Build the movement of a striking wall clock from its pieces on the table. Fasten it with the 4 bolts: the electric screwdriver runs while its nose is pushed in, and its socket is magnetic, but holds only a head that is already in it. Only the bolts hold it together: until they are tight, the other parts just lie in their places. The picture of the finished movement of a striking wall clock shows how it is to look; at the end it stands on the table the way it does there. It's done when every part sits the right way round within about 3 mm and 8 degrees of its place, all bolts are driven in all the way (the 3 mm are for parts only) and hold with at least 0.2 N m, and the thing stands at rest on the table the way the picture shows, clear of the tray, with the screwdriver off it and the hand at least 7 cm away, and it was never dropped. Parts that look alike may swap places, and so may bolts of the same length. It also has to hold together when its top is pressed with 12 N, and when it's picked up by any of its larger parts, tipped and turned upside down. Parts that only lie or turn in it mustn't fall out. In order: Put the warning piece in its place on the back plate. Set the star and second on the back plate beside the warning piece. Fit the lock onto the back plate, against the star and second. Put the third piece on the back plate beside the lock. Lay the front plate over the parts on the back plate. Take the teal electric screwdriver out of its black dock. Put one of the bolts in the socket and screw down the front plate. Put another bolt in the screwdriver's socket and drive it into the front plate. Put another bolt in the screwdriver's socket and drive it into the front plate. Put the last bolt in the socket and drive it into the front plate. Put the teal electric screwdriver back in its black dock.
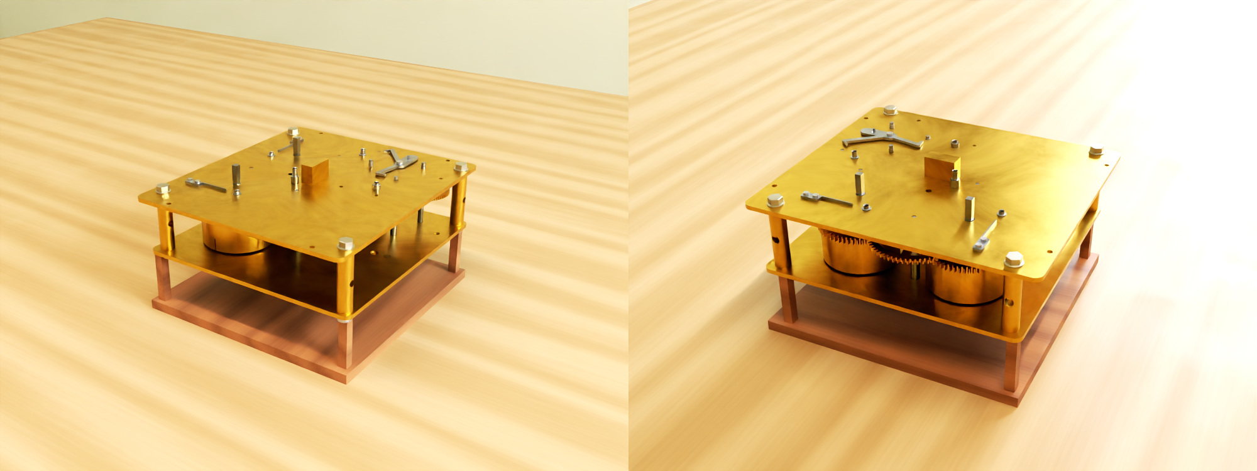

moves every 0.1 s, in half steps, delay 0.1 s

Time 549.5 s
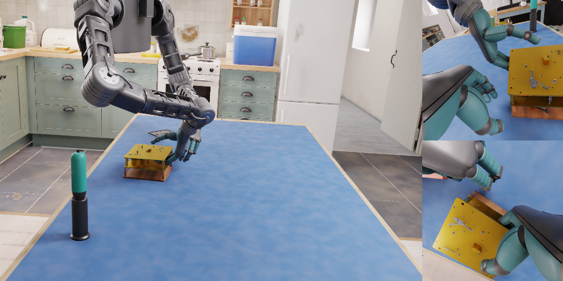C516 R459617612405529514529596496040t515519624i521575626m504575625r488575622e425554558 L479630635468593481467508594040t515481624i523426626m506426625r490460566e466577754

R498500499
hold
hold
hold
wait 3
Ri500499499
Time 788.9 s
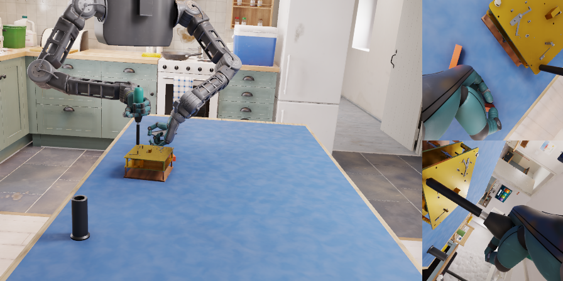C516 R435590620474510404596503474000t513533623i519538620m506542577r490538574e335568682 L443623664405530510474408529004t517467607i518439608m507456575r490460566e522556744

R499510502
hold
hold
R497510503
hold
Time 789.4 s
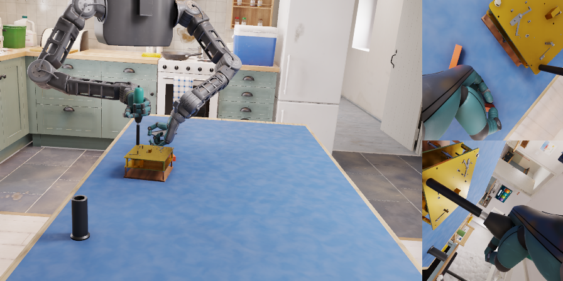C516 R435590620474510404596504474000t513533623i519538620m506542577r490538574e336569682 L443623664405530510474408529004t517467607i518439608m507456575r490460566e522556744

hold
hold
R499510502
hold
hold
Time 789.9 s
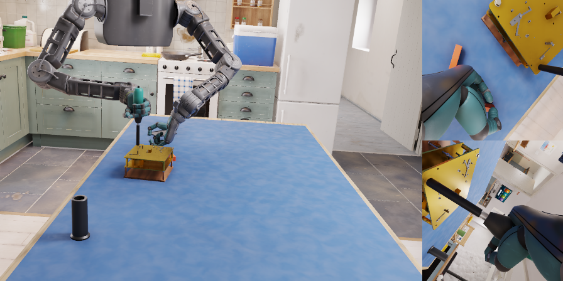C516 R435590620474510404596503474000t513533623i519538620m506542577r490538574e336569682 L443623664405530510474408529004t517467607i518439608m507456575r490460566e522556744

hold
hold
hold
hold
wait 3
R499504504
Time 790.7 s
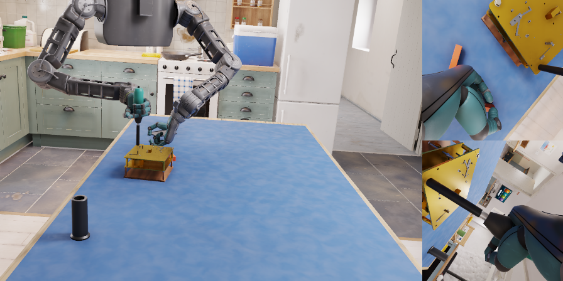C516 R435590620474510404596503474000t513533623i519538621m506542577r490538574e336569682 L443623664405530510474408529004t517467607i518439608m507456575r490460566e522556744

R499500504
R497494503
R498486501
R499480502
R500470500
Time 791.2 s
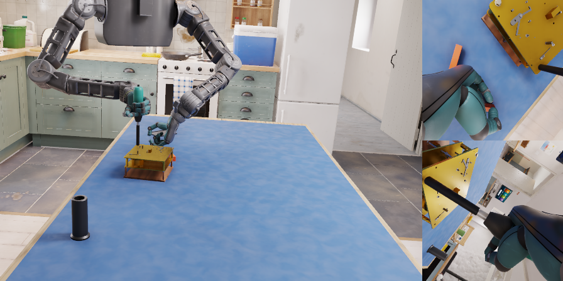C516 R435589620473510404596504474000t513533623i519538621m506542577r490538574e335568682 L443623664405530510474408529004t517467607i518439608m507456575r490460566e522556744

R500472500
R501480498
R501486498
hold
hold
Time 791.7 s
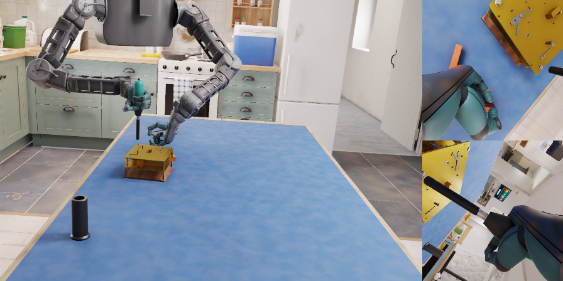C516 R435583620474509404596504474000t513533623i519538621m506542577r490538574e335568681 L443623664405530510474408529004t517467607i518439608m507456575r490460566e522556744

hold
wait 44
R502498501502500499500 L500496500
R502496501503500497500 L500486500
R504494499504500493500 L501474498496502499500
R507494496505500491500 L504464495490504499500
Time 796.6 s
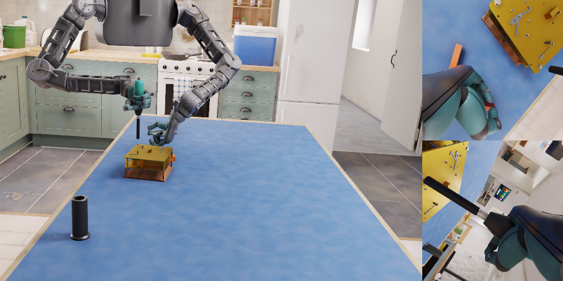C516 R435583620473509404596503474000t513533623i519538621m506542577r490538574e335568681 L443622664405530510474408529004t517467607i518439608m507456575r490460566e522556745

R512492495506498487500 L507456492484506497500
R514488494507498483500 L512456487476508497500
R514486494510498482500 L514458481470510495500
R514486494509498484500 L520464481466510494500
R514486496509498484500 L526466483465508492500
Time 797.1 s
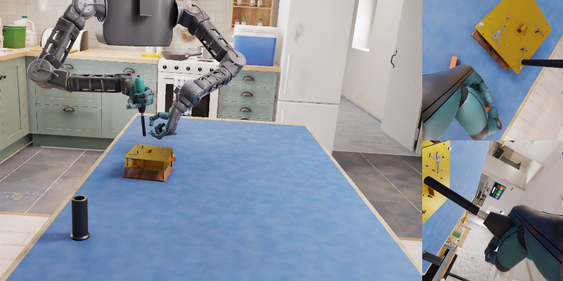C516 R438581619476517404596493475000t513533623i519538621m506542577r490538574e336568681 L445612662407534510474415546004t517467607i518439608m507456575r490460566e527552747

R516486496510496482500 L532468484465508490500
R515486498510496482500 L536468484466508488500
R514486496510498482500 L542468485467506486500e527478521
R515488498509498484500 L548470487468506482500
R515488498509498484500 L553472489468504480500
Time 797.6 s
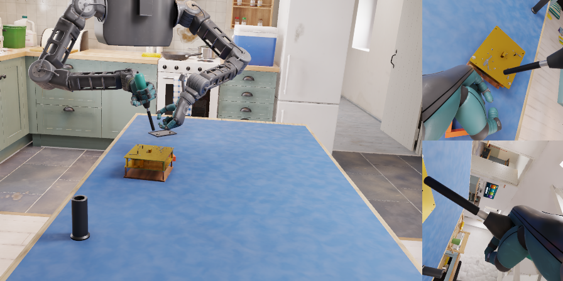C516 R442578618482528406595480476000t513533623i519538621m506542577r490538574e337569681 L454603657411546504470437571004t517467607i518439608m507456575r490460566e533548752

R514486496510498482500e504500493 L555472491468504480500
R514486496510498482500 L561472493471502479500
R516486496509498484500 L566472495474502476500
R517486499509498484500 L568472495474500474500
R517484499509498484500 L569472500475500472500
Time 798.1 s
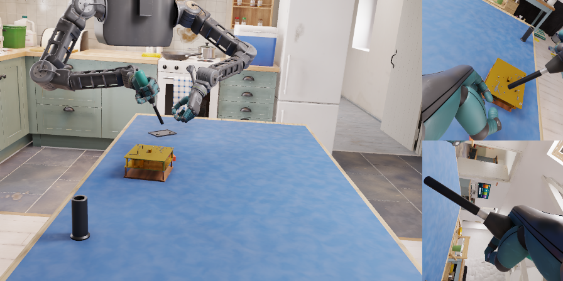C516 R446575617488537408591467475000t513533623i519538620m506542577r490538574e339569680 L470597655422562492463465586004t517467607i518439608m507456575r490460566e540543760

R515482498511498484500 L570474502478500470500
R513482498511498483500 L572474505478500468500
R513484498511498483500 L573474507480498469500e520474539
R513484498511498484500 L572474509482498470500
R515482498509498484500 L574472512482498468500
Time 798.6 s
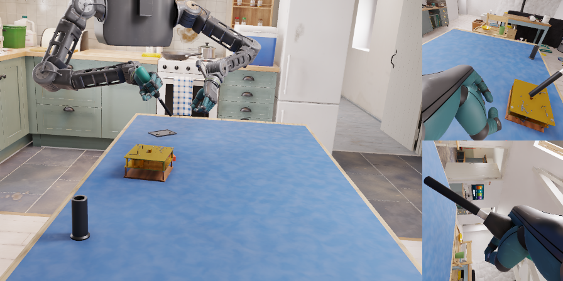C516 R450572617496546411586456474000t513533623i519538620m506542577r490538574e342570681 L490590655442578477457495590004t517467607i518439608m507456575r490460566e545537770

R515482500509496484500 L573472513485498466500
R512486502511496484500 L572472517487496465500
R513484500511498484500 L573470520488496463500
R513484500511498484500 L572470524490496464500
R512484502511498484500e507500496 L570470525491496466500
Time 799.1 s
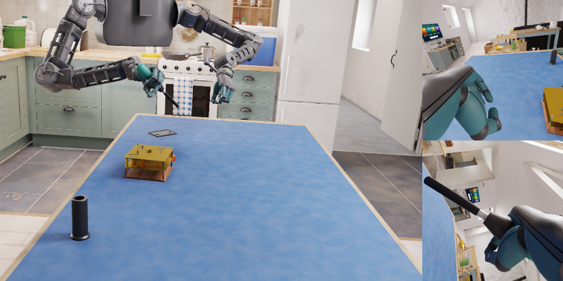C516 R454568617506554416579445471000t513533623i519538620m506542577r490538574e344571681 L512582659472589464458523588004t517467607i518439608m507456575r490460566e549530783

R510486501510498486500 L561472520494496471500
R506488500507500490500 L550478515495496475500
R506490500506500493500 L536484511497498482500
L521494508499500489500
L510496503499500496500
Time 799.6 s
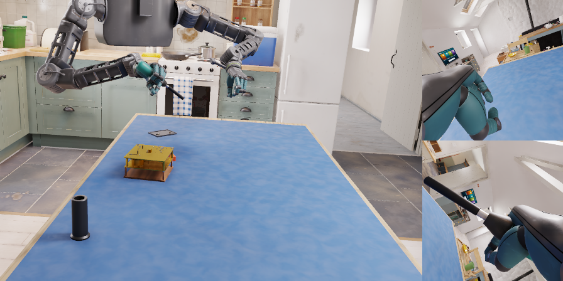C516 R457565617513558420573440468000t513533623i519538620m506542577r490538574e346572681 L526576664494591459462536585004t517467607i518439608m507456575r490460566e550526790

hold
hold
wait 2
B500500501
B501499505
B503498511
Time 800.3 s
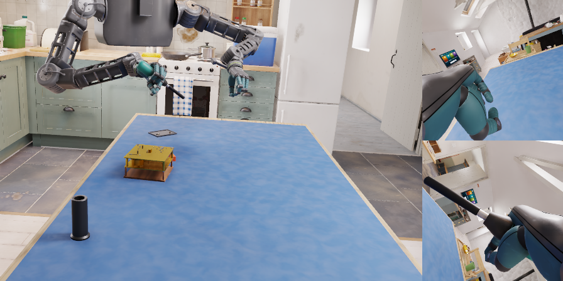C516 R457565617513558420573440468000t513533623i519538620m506542577r490538574e346572681 L527576664495591459462536585004t517467607i518439608m507456575r490460566e550526790

B505497517
B507496523
B509494530
B511493536
B513491541
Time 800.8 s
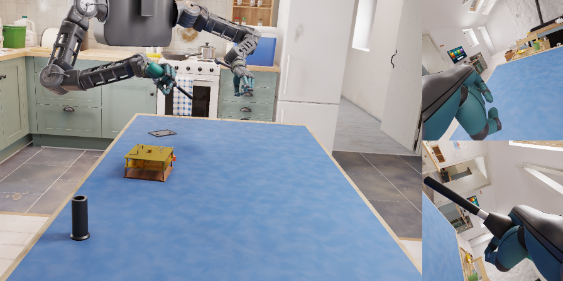C516 R468565617519558421576440474000t513533623i519538620m506542577r490538574e351572673 L534576670498591459455536582004t517467607i518439608m507456575r490460566e547526796

B514489546
B516487552
B518486557
B519483562
B520479566
